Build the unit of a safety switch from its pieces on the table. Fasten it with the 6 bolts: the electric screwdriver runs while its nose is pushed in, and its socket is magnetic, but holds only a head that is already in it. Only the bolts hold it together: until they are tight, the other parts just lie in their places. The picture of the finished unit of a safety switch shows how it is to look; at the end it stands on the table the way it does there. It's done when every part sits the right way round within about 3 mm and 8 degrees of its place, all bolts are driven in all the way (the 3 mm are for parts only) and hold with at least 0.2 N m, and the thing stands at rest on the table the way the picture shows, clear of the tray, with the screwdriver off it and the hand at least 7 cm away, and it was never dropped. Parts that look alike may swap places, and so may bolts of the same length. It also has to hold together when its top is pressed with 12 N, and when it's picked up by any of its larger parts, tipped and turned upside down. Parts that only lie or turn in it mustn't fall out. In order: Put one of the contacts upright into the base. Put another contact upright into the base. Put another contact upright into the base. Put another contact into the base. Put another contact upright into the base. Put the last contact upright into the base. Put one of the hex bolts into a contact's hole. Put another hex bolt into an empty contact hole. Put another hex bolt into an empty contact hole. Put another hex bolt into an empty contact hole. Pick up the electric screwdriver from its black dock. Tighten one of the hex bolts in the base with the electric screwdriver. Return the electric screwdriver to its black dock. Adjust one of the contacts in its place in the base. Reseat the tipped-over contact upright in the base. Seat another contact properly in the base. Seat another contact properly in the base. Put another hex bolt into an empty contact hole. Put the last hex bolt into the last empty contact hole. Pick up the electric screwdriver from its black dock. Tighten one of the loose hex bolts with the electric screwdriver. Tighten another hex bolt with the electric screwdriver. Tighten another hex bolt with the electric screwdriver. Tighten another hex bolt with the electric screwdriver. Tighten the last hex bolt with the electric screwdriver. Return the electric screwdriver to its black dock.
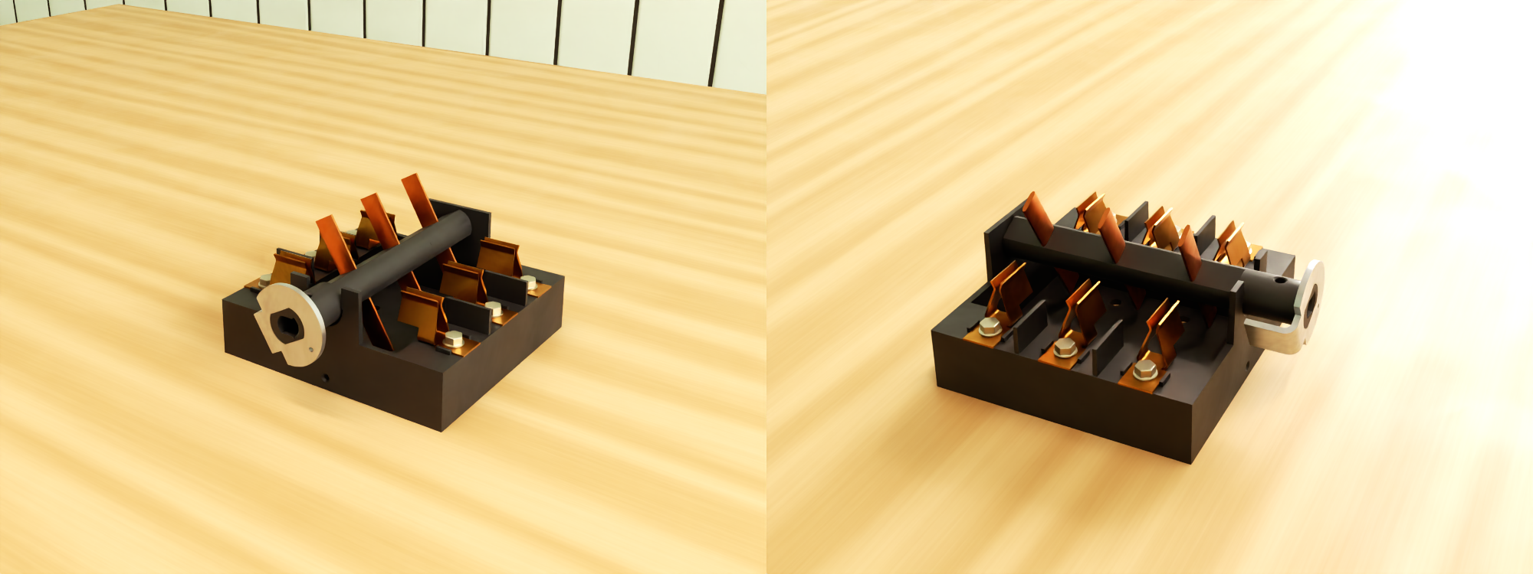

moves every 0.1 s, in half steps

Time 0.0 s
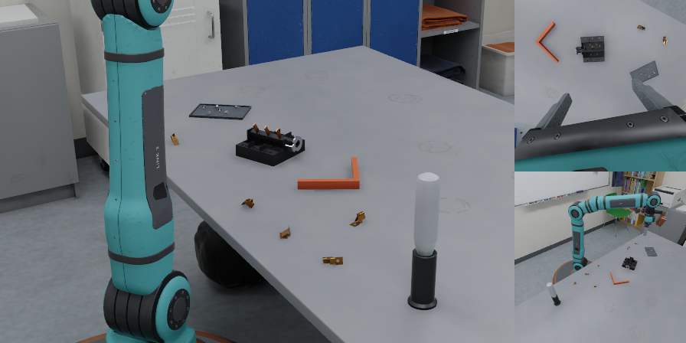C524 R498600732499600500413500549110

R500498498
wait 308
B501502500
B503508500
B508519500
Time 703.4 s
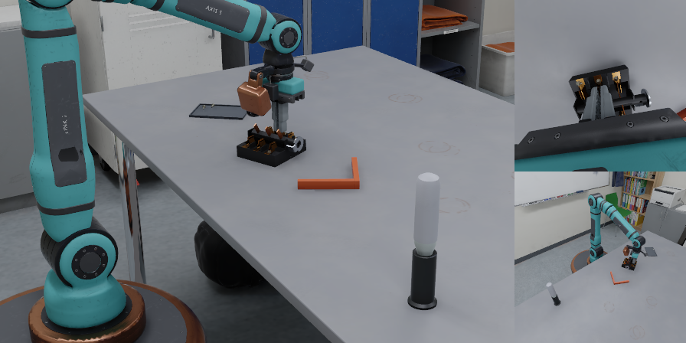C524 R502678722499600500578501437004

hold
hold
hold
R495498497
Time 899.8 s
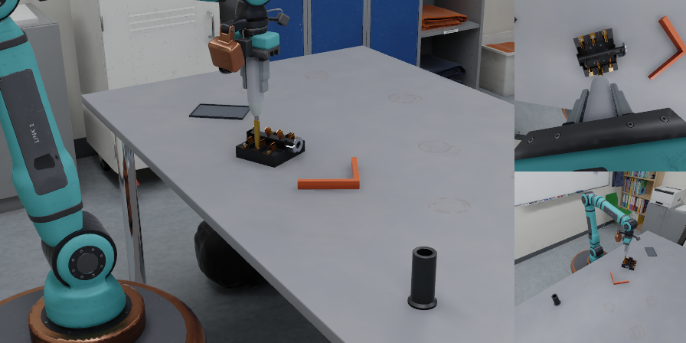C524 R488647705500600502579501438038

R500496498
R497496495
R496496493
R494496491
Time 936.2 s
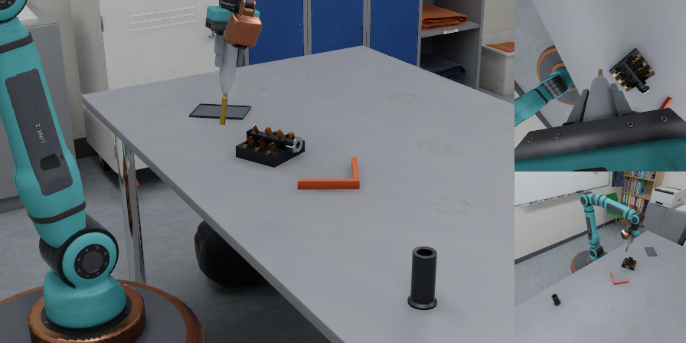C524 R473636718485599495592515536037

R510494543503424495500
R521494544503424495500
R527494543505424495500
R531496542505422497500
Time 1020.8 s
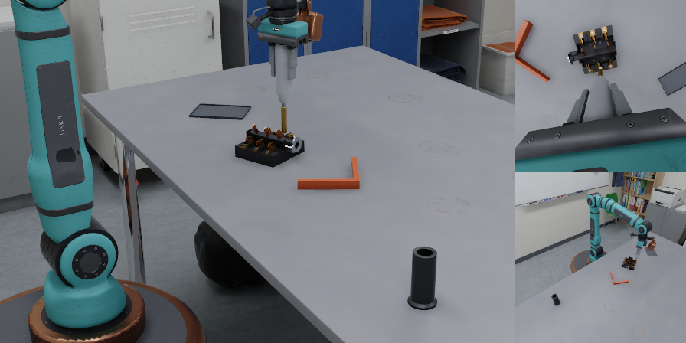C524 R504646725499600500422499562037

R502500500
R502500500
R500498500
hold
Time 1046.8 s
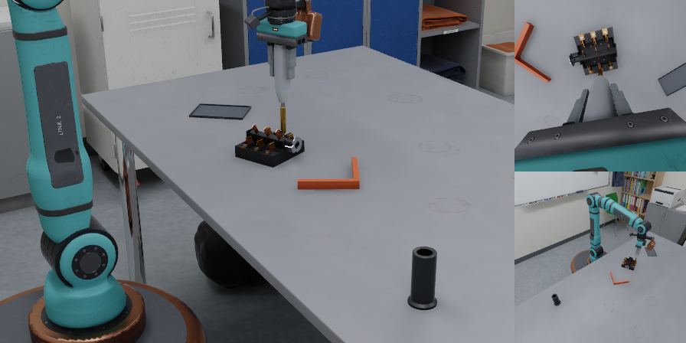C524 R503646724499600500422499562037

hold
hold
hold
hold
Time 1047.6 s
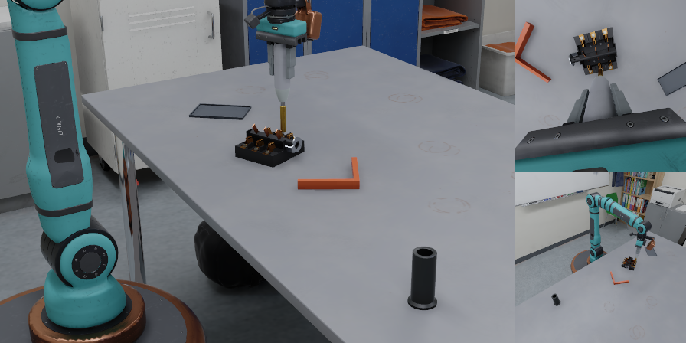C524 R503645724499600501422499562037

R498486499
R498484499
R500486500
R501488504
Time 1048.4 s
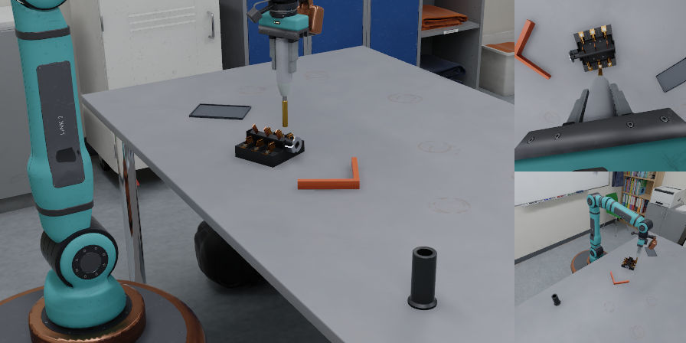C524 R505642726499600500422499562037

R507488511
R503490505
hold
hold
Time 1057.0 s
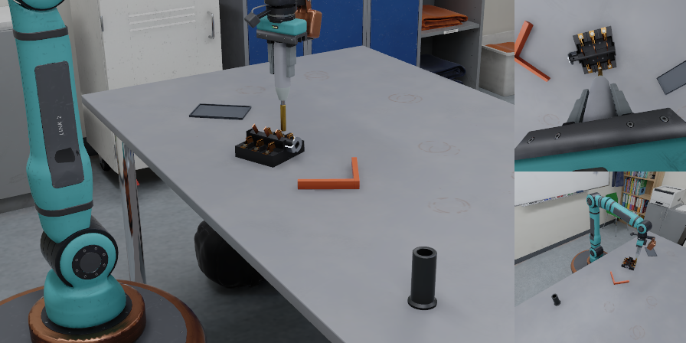C524 R503645725499600501422499562037

R495500495
R495500497
R496502499
hold
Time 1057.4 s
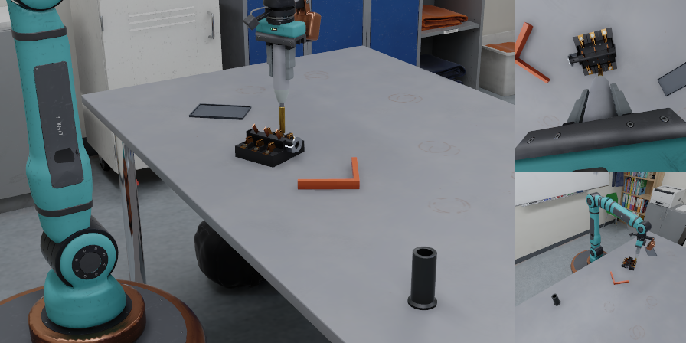C524 R503646724499600501422499562037

R498500500
hold
R498498499
hold
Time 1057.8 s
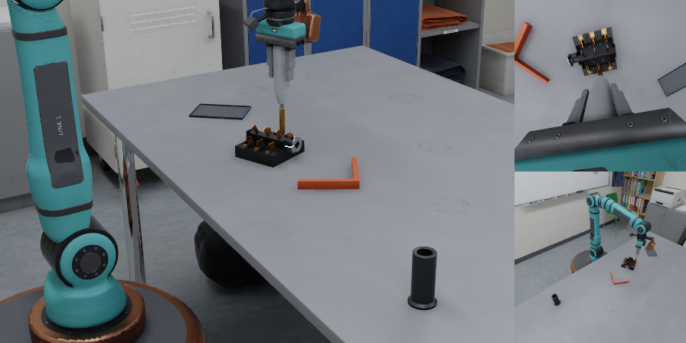C524 R503647724499600501422499562037

R498496499
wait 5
R498498500
R498500500
hold
R498502500
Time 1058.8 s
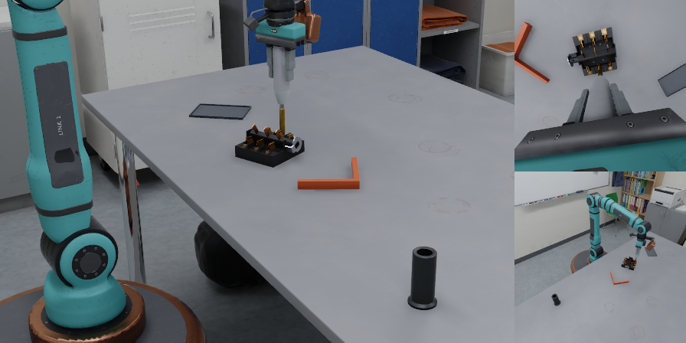C524 R503647724499600500422499562037

hold
R498502499
hold
R498502499
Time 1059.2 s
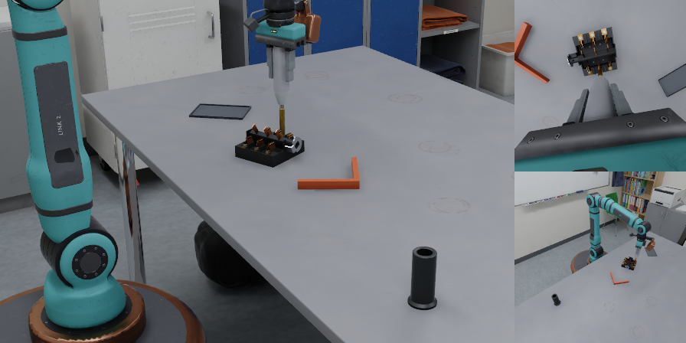C524 R503647724499600500422499562037

hold
hold
hold
hold
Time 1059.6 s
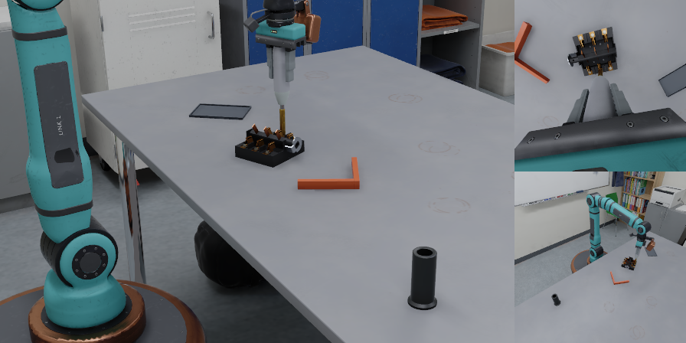C524 R503647724500600500422500562037

R496498499
R496496499
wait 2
R498498499
hold
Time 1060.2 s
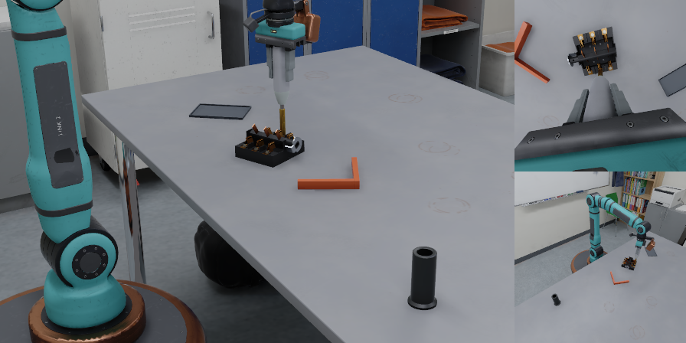C524 R503647724500600500422500562037

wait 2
R498500499
R498502499
R500506498
R500508498
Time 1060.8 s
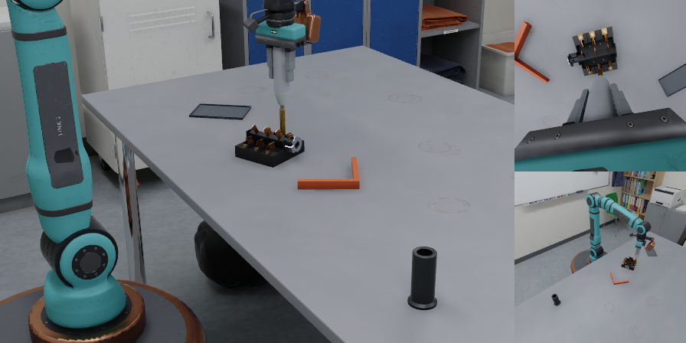C524 R503647724500600501422499562037

R500510498
R498510500
R498510499
R498512499
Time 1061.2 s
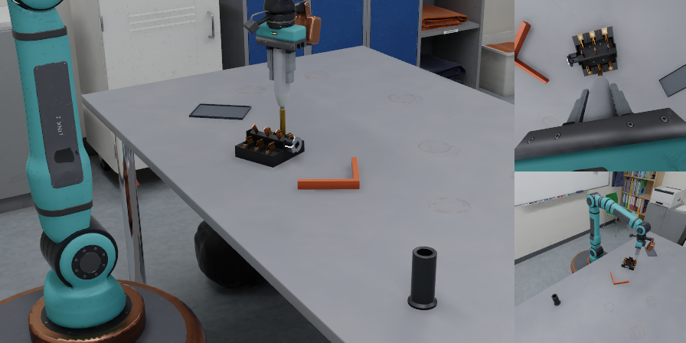C524 R503648724500600501422499562037

R498512499
R498514499
R498516499
hold
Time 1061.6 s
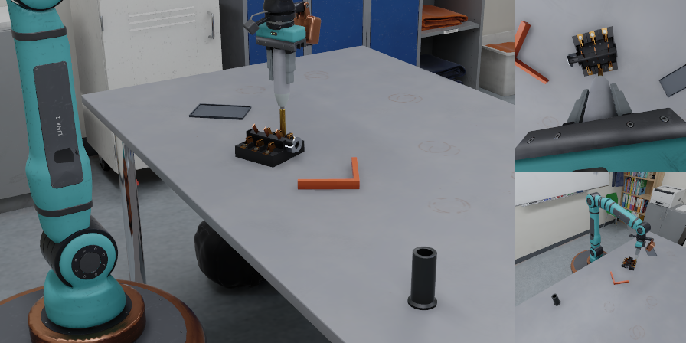C524 R503648724500600501422499562037

R498516499
R498518499
hold
hold
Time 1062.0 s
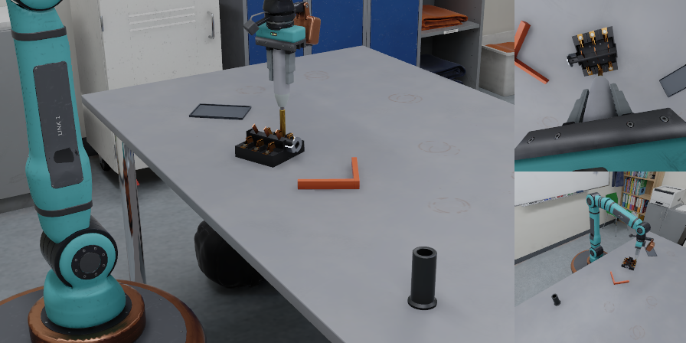C524 R503649724500600501422499562037

hold
hold
hold
hold
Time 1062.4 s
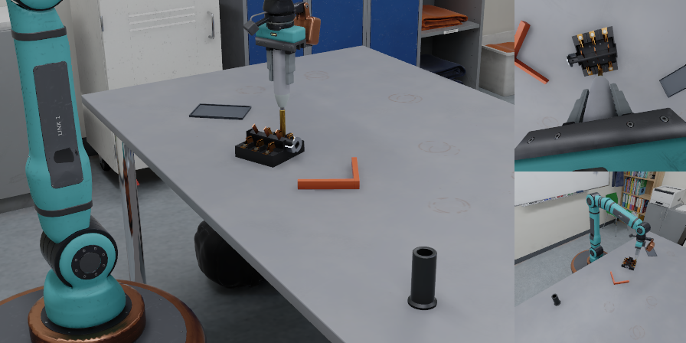C524 R503649724500600501422499562037

hold
hold
hold
hold
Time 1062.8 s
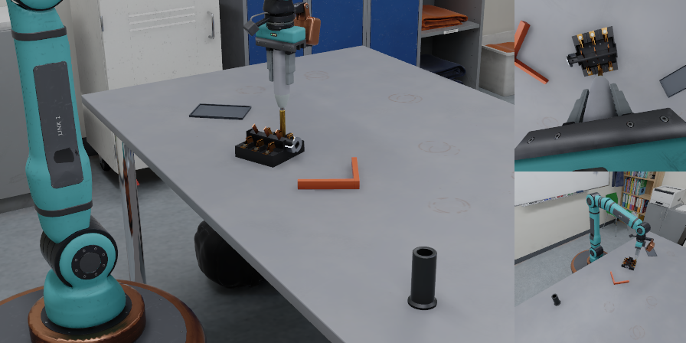C524 R503649724500600501422499562037

hold
hold
hold
hold
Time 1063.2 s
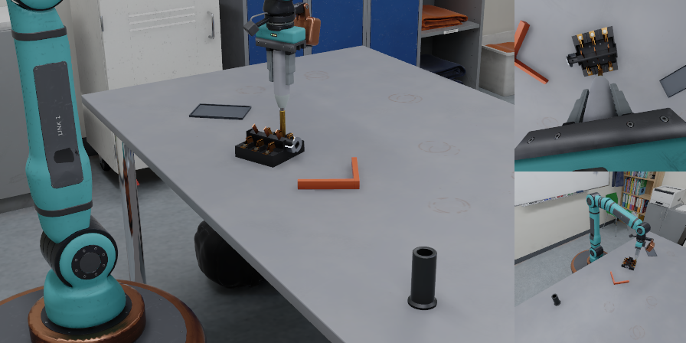C524 R503649724500600501422499562037

hold
hold
hold
hold
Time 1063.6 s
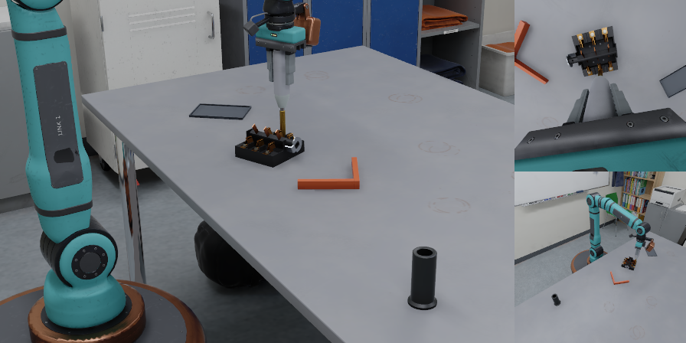C524 R503649724500600501422499562037

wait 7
R495512503495500497500
R490510509492500494500
R483510514487500489500
R479510515486500483500
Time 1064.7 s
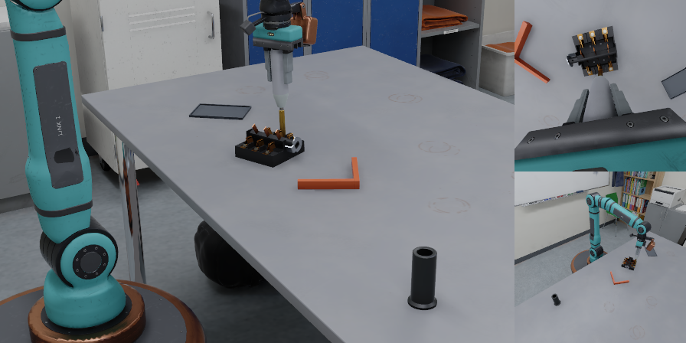C524 R502649725504600497422505562037

R475510516485500481500
R473510517485500481500
R473512517485500481500
R474514519483500481500
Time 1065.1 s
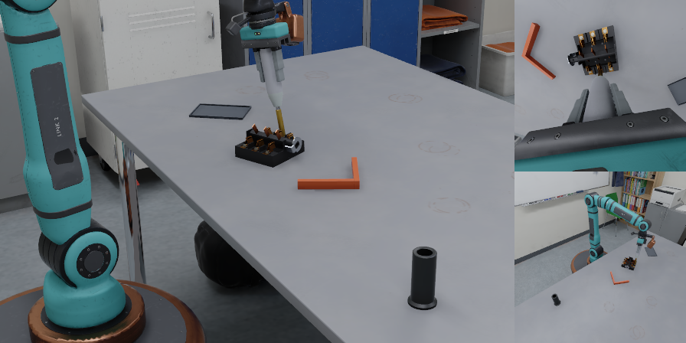C524 R498650728515598489423519561037

R472514519483500481500
R472514519483500481500
R474514519485500481500
R476512518486502485500
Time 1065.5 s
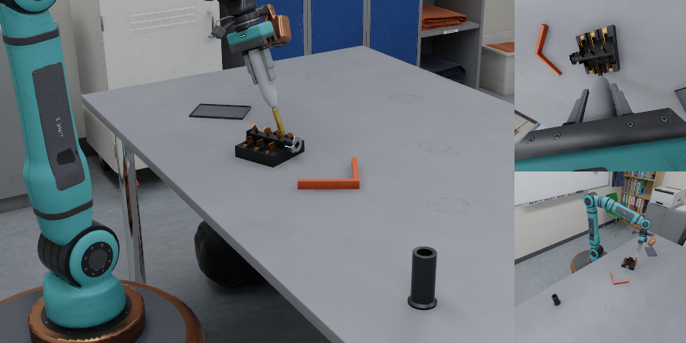C524 R494651732528593478427536558037

R481504513491502490500
R485498508495500495500
R490494500
R496492499500500502500
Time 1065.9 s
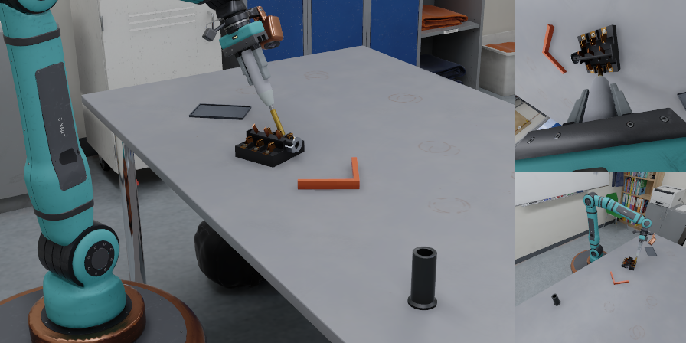C524 R491651734535589472430545555037

R497488497
R499480496501502506500
R502476493503502505500
R508474492506500509500
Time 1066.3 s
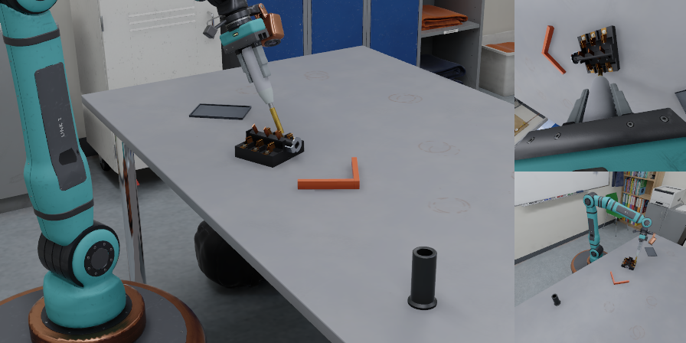C524 R491649734533590473429543556037

R519468485512500514500
R533460475518500522500
R555456464526502531500
R575460455531502536500
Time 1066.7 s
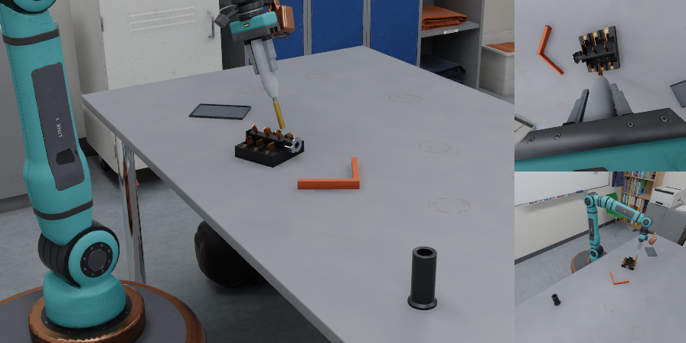C524 R496644730521596482425528560037

R586478454529502536500
R582492457526500531500
R562504468517500520500
R540506478511500512500
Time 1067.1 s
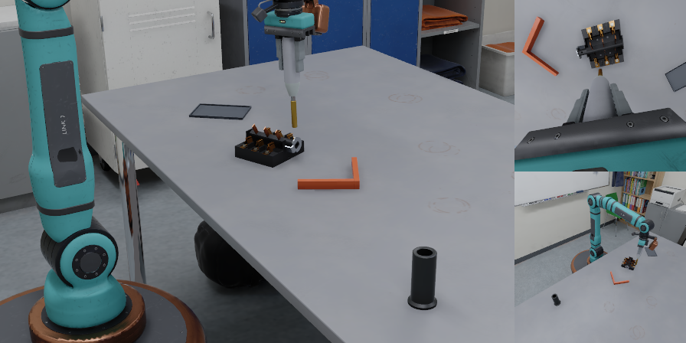C524 R509642724503600496422505563037

R518506487505500505500
hold
R500496498
hold
hold
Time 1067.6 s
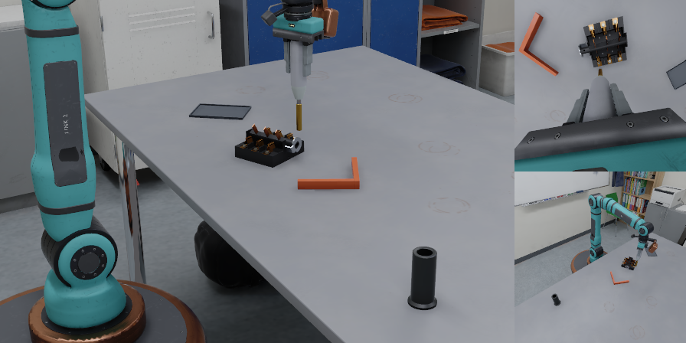C524 R513644722499600500422500563037

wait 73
R495496497
R490498492
R486502485
R481504480
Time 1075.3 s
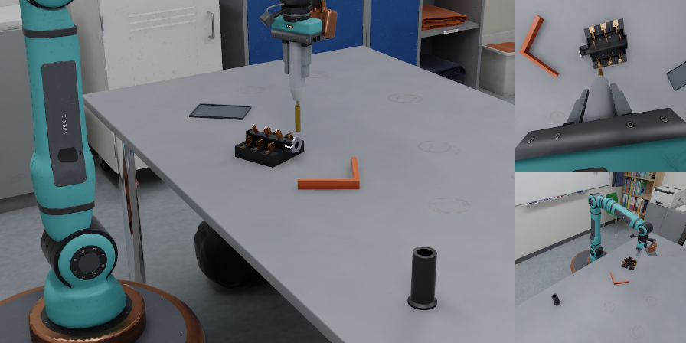C524 R512644721500600500422500563037

R483504480
R486502485
R492500492
R495502495
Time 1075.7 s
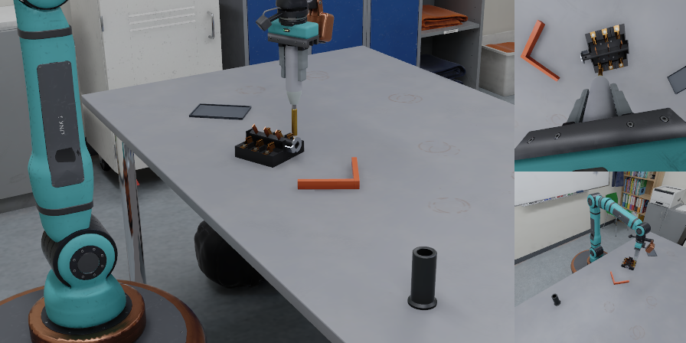C524 R510645718500600500422500563037

R496502499
R496502499
R496502501
R499500502
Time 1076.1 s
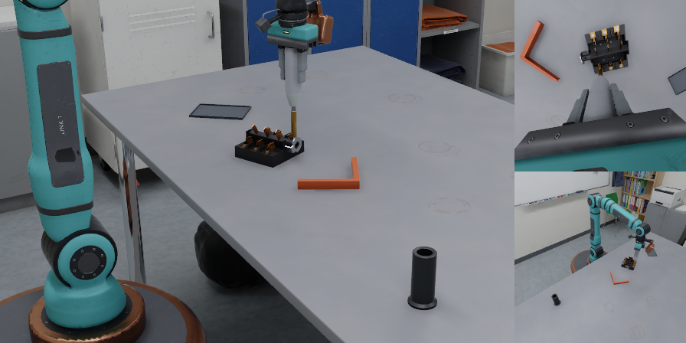C524 R509646718499600500422500563037

R499500504
R501498506
hold
R501498504
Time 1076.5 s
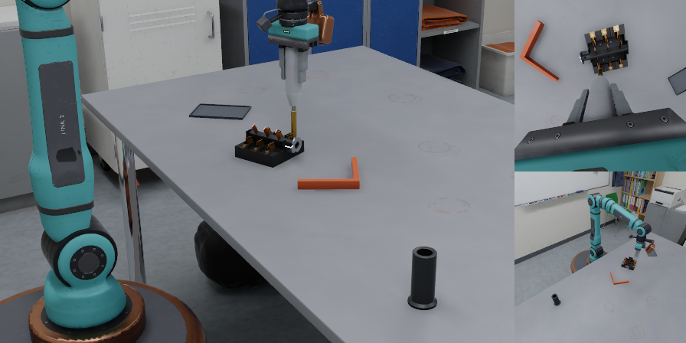C524 R510646719499600499422500563037

R501498504
R501498506
R501498506
R501498506
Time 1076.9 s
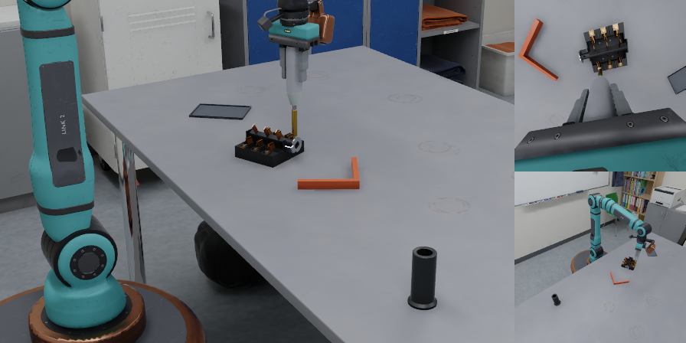C524 R510646720499600499422499563037

hold
R499498502
R499498502
hold
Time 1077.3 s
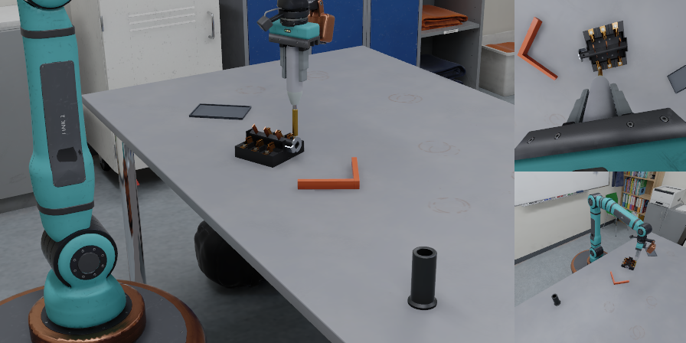C524 R510646720499600500422500563037

R498496500
R498494500
R500488500
R502484501
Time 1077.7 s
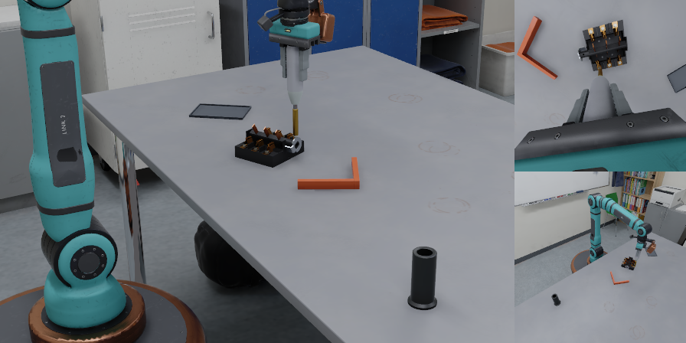C524 R511646721499600500422500563037

R505482505
R508484508
R508488508
hold
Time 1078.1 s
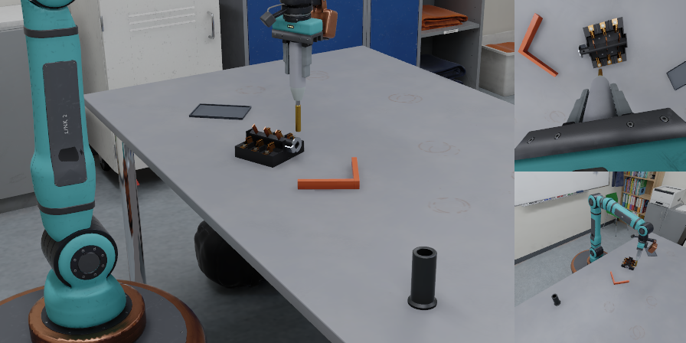C524 R512644722499600500422500563037

hold
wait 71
R495494497
R492496494
R487498489
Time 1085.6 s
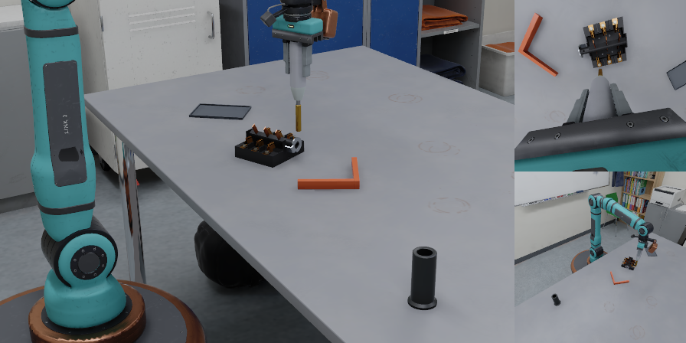C524 R512644722499600500422500563037

R484502483
R484502483
R486500487
R490500492
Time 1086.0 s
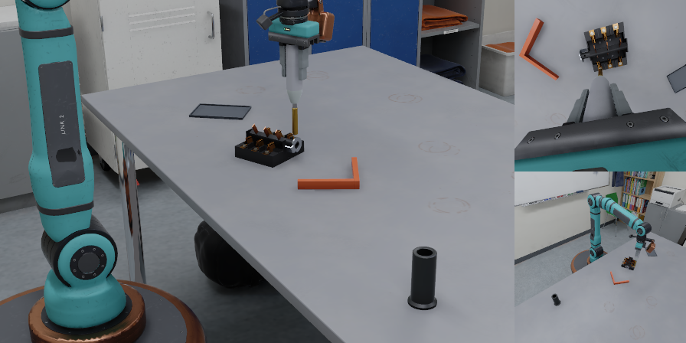C524 R510645719500600500422500563037

R493500496
R495502497
R498502499
R498502499
